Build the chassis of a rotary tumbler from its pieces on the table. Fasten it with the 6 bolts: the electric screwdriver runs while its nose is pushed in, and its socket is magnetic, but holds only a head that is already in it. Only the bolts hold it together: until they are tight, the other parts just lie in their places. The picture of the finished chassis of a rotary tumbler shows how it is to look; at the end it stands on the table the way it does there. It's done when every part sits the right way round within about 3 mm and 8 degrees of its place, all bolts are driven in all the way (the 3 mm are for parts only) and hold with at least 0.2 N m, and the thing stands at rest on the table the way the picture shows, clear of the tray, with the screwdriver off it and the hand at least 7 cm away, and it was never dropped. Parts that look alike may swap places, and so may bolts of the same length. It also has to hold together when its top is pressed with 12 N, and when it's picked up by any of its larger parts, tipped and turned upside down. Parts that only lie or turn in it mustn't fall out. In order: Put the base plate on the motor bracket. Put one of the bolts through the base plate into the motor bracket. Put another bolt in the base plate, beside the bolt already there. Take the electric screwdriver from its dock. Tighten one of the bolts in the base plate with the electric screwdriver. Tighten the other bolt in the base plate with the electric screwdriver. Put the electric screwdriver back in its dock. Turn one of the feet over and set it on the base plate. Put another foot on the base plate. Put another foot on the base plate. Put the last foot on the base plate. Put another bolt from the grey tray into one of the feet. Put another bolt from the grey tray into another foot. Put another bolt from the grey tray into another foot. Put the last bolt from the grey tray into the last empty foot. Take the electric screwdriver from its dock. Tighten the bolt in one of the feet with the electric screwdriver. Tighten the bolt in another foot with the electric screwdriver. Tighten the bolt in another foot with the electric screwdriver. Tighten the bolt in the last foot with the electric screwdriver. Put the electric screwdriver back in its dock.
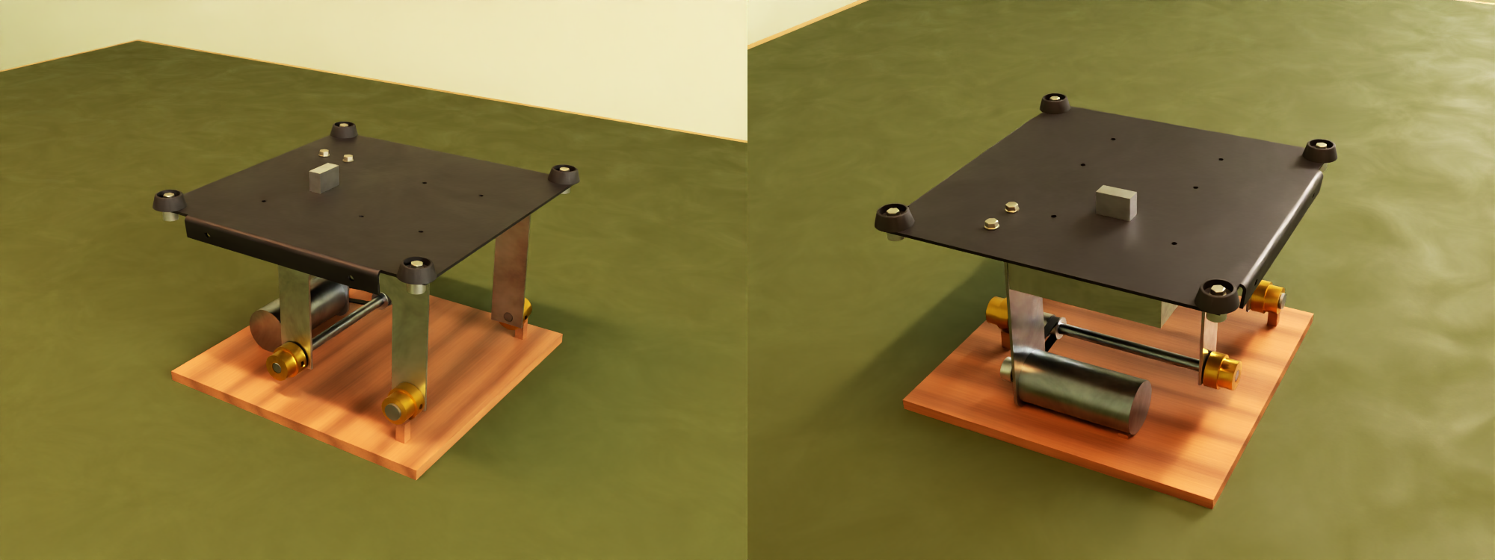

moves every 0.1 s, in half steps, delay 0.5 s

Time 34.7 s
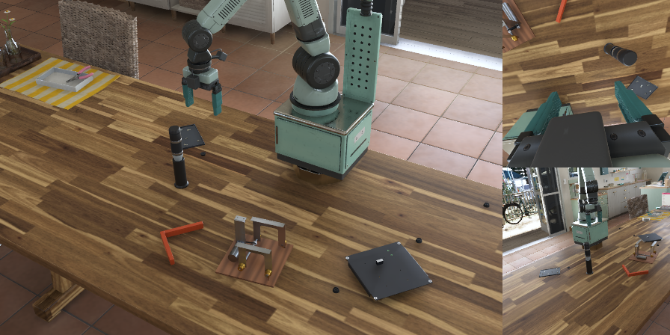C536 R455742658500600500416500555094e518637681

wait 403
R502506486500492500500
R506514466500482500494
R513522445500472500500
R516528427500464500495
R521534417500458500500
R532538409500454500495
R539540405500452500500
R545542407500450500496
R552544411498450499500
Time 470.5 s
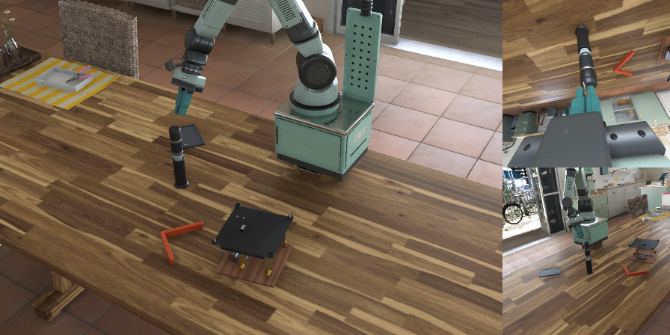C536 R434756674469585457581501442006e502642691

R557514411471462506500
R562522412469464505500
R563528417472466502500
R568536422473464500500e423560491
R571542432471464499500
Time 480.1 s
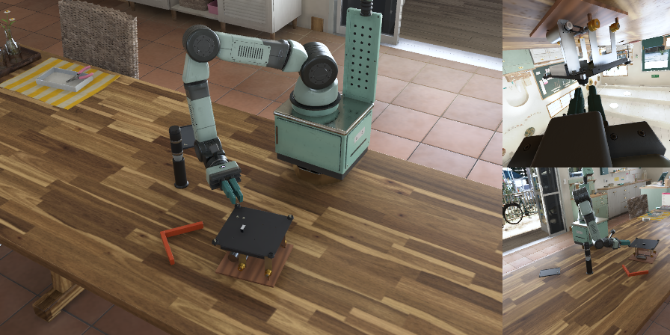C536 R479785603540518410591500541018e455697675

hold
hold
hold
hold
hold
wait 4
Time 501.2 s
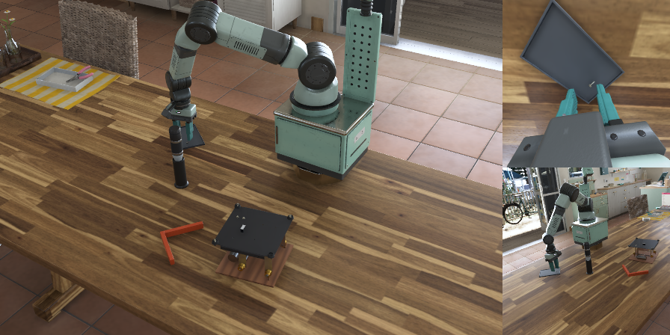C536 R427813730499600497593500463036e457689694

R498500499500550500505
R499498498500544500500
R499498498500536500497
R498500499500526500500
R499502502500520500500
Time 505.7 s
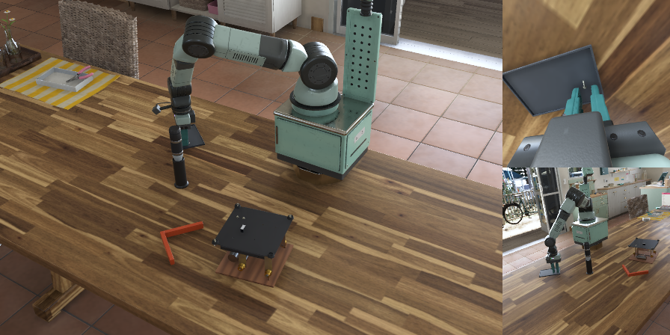C536 R426819729497600500522500402019e454696685

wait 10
R500502500500500500481
hold
hold
hold
hold
hold
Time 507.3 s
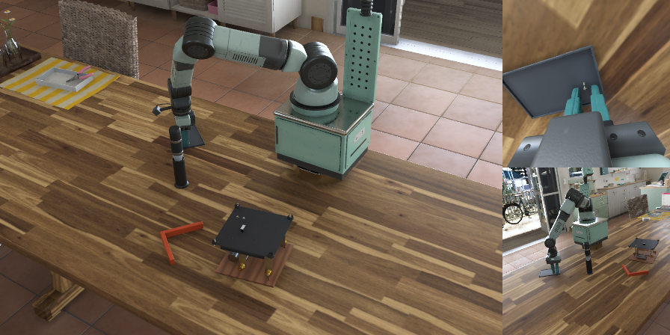C536 R426819730497600499522500402019e454697686

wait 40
R499492498499498502500
R497472495499494502500e509480486
R493456488500484500500
R489452476501468498500
R485456466501454498500
R481462459500448500500
R478466456500444500500
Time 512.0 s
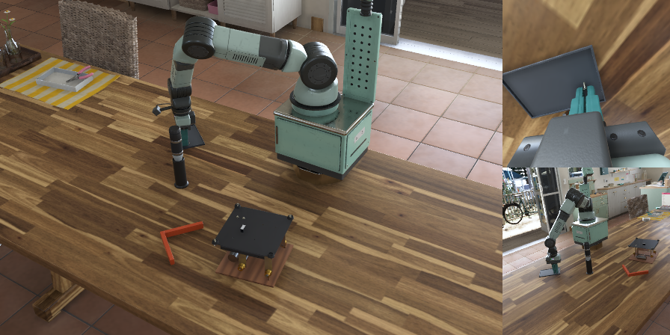C536 R426819729496600499523500403006e454697686

R481470454500444500500
R482472455500444500500
R484474457500444500500
R484474455498444499500
R487474454498444499500
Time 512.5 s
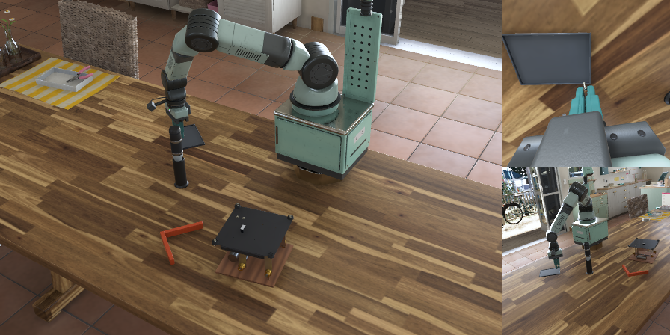C536 R422807722497600498553500415006e458688680

R487472454500444500500
R487472452500444500500
R489470453500444500500
R492468451500444500500
R490466449500444500500
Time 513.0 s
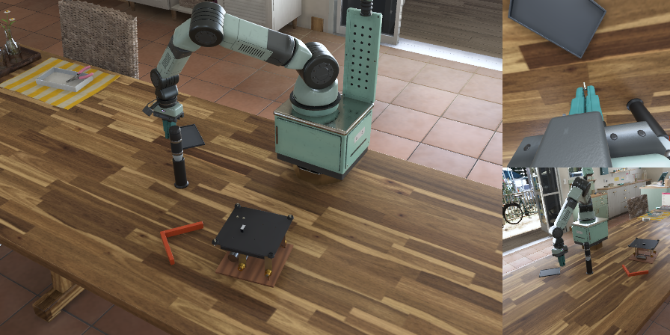C536 R417800710498600497589500454006e462682675

R492468451500444500500
R492468451500444500500
R494470450500442500500
R494472452500442500500
R494476450499444498500
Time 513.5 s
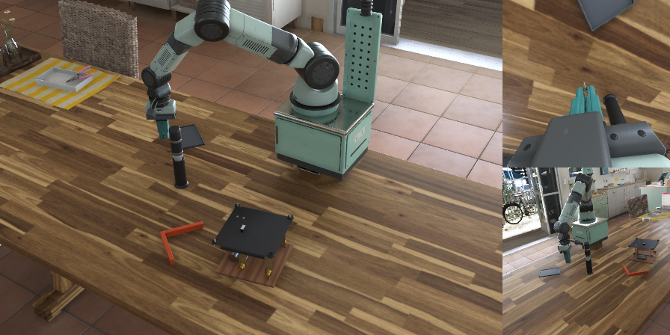C536 R414792697500600497600500505006e466676672

R495476448499444498500
R497478449498446499500
R499480448498444499500
R499482448499444498500
R500484446499444496500
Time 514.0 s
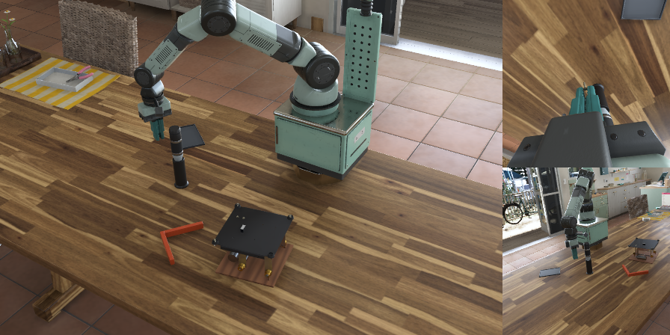C536 R412783684501600497583501555006e470671669

R502488446497444495500
R504490447497446495500
R505492443500446494500
R507494442500444494500
R509500442500444492500
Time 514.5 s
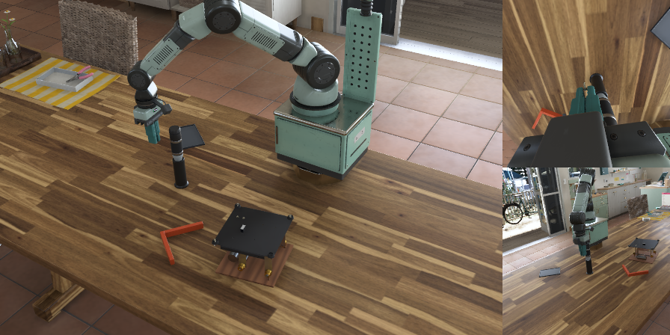C536 R411777670504600498544500590006e473669666

R509502442502444492500
R510502440502444492500
R512500439502444492500
R516502440504444493500
R516502440504444495500
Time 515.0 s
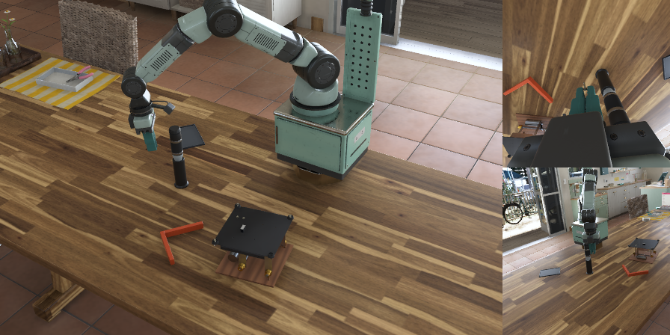C536 R412775655510599501492500600006e473670662

R516500440506446495500
R518500441506444495500
R519500443506444495500
R521500444507446496500
R522500442507446496500
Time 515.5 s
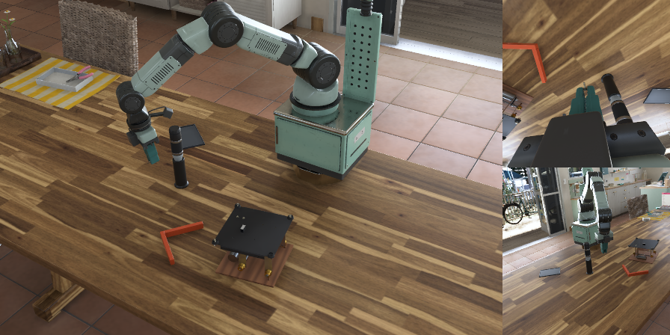C536 R416775639515598510443500582006e473675655

R524500442507444498500
R525500445509444499500
R521502458506458500500
R510502480502480501500
hold
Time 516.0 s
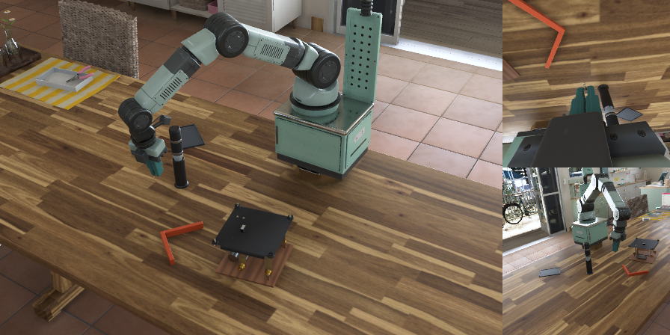C536 R420775623510597522409500542006e476679646

hold
hold
R501500498500500500500
R510500482504482499500
R523502459506458500500
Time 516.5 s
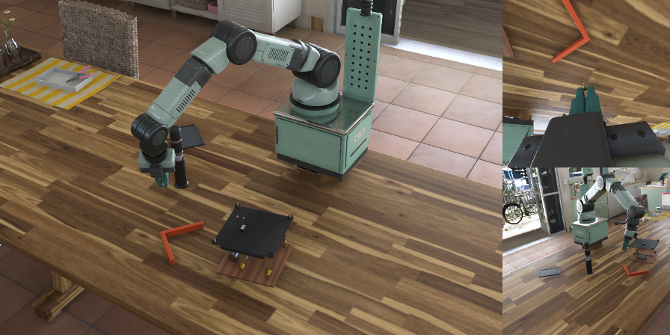C536 R426775611500595530400500502006e481680638

R531502447508446502500
R533500445508444502500
R536498444510444503500
R539500441511446505500
R546502437514446510500
R552504432515446513500
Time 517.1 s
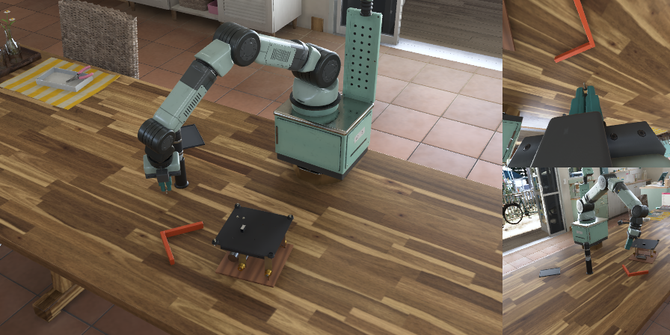C536 R429776605494594533402500482006e483680636

R560504428518450518500
R563502429518456522500
R570504429519462527500
R574506430520468529500
R573506432519472533500
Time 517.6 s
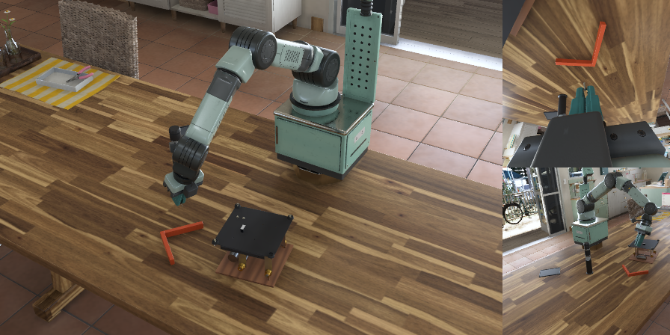C536 R440776589471590534423500436006e494679627

R577506432517474534500
R580506437514476536500
R581508439514476538500
R584508444514476538500
R589506448512476537500
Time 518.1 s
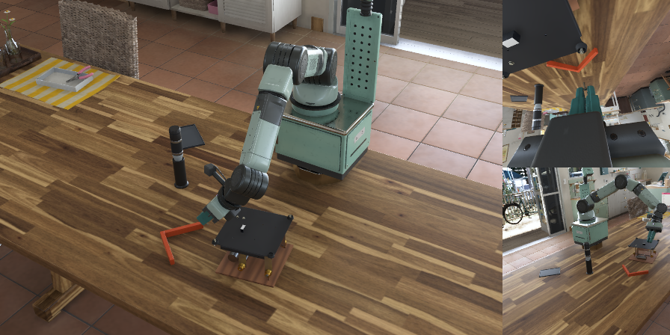C536 R458777569440573533452500412006e515684613

R585504455508478536500
R579504461507480533500
R566506468504482526500
R552510474502486520500
R530514484502492513500
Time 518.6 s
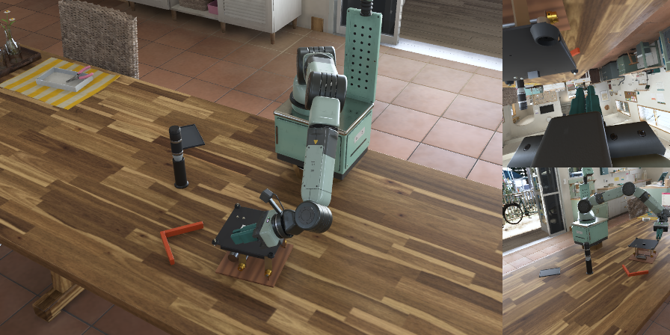C536 R480779553413544524473500404006e540701602

R513518491502496507500
R505514497
hold
hold
hold
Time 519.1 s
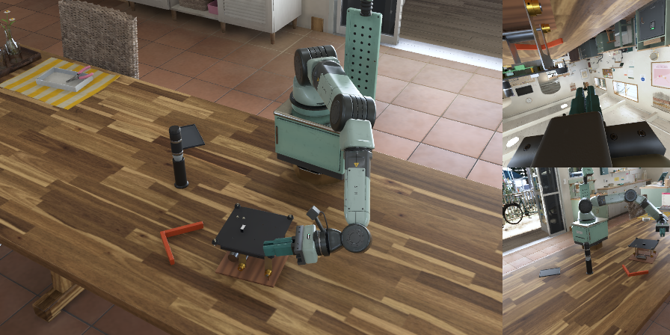C536 R498781544403520511489500401006e557716601

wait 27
R501502504
R502504515
R502502521
R501502523
R503504526
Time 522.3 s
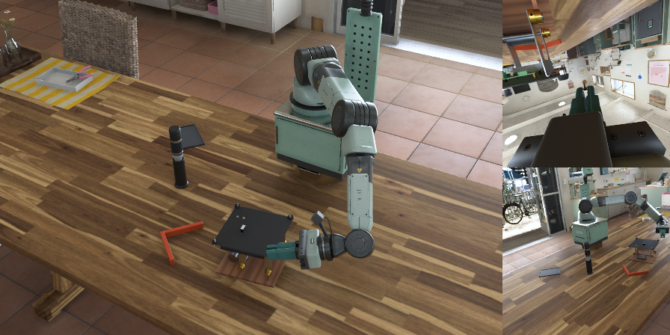C536 R499783543402518510490500401006e559721601

R501506523
R502508515
R500510508
R499510502
R500510500
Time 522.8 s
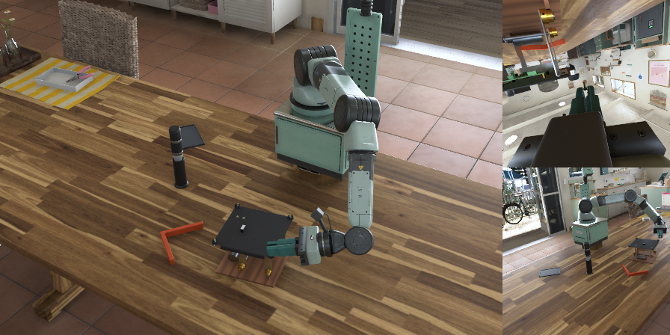C536 R500784548402518510490500401006e560717601

hold
hold
R500502500
hold
hold
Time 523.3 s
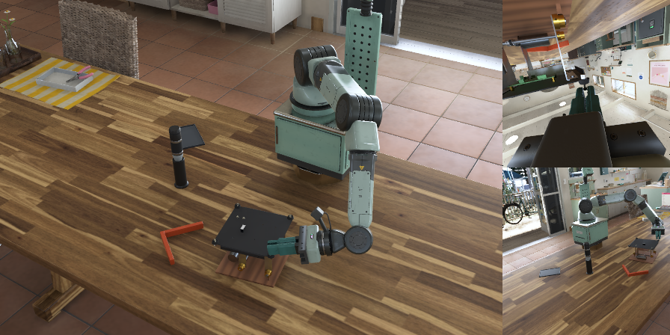C536 R500786551402518510490500401006e561716601

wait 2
R500500500
R500498500
R502498499
hold
R502500499
R501502498
R500504500
hold
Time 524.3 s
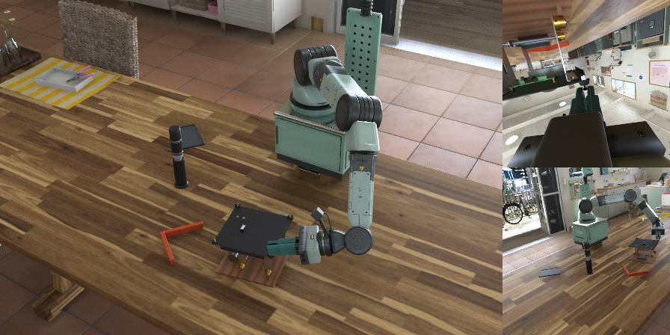C536 R500786551402518510490500401006e561717601

hold
hold
hold
hold
hold
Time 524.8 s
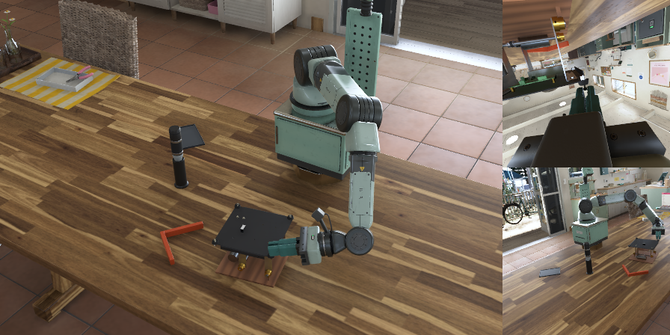C536 R500786550402518510490500401006e561717601

hold
hold
R499500502
R499498502
hold
R500500500
R500502500
hold
R498502499
R498504499
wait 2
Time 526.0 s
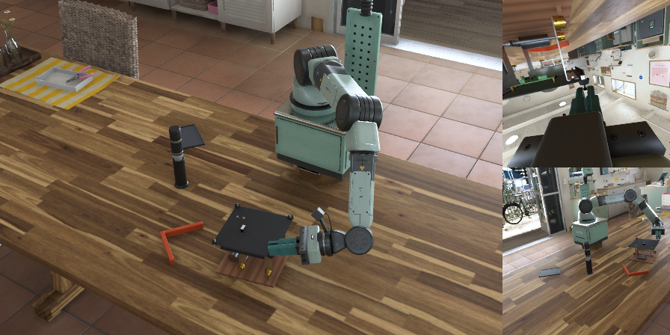C536 R500786551402518510490500401006e561717601

hold
hold
hold
hold
hold
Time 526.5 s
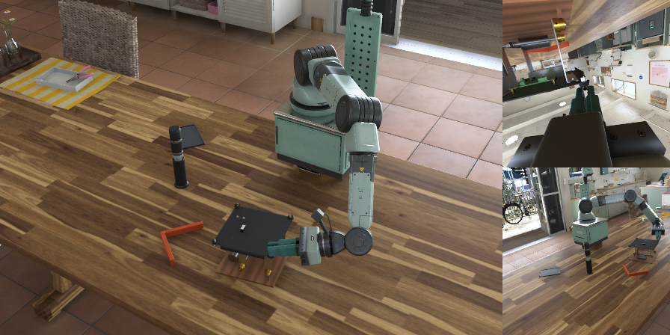C536 R500787551402518510490500401006e561718601

R502502501
R502504501
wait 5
R500500500500500500514
R500500500500500500505
hold
hold
hold
hold
R502494499500500500504
